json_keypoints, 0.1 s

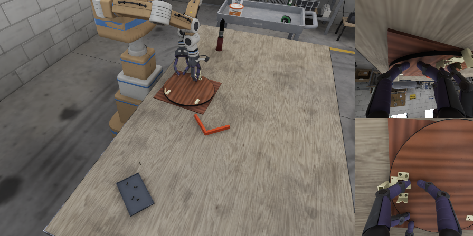R 466 -134 37, 19 -1 -98, -7 -100 0, 14, tips 0 -16 146, 0 14 146. L 363 -113 34, 21 -64 -74, 95 31 0, 13, tips 0 14 146, 0 -16 146. Base. Camera 762 -1204 824, -25 65 -71, 93 37 1
{"right": {"points": [443.0, -132.3, 155.1, 467.5, -116.9, 37.5, 465.1, -150.4, 37.4], "thumb": [0.0, -15.8, 146.5], "index": [0.0, 14.4, 146.3]}, "left": {"points": [337.1, -36.5, 122.1, 378.5, -108.2, 33.7, 347.1, -118.5, 33.5], "thumb": [0.0, 13.8, 145.6], "index": [0.0, -15.9, 146.5]}, "base": [0.0, 0.0, 0.000]}

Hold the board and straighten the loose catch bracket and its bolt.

{"right": {"points": [445.5, -132.5, 154.5, 471.8, -115.9, 37.1, 468.7, -152.8, 37.0], "thumb": [0.0, -19.1, 147.6], "index": [0.0, 14.7, 146.4]}, "left": {"points": [336.5, -36.8, 109.7, 391.4, -102.0, 19.4, 331.0, -121.4, 19.0], "thumb": [0.0, 17.6, 146.9], "index": [0.0, -42.2, 151.4]}, "base": [0.0, -0.1, 0.000]}
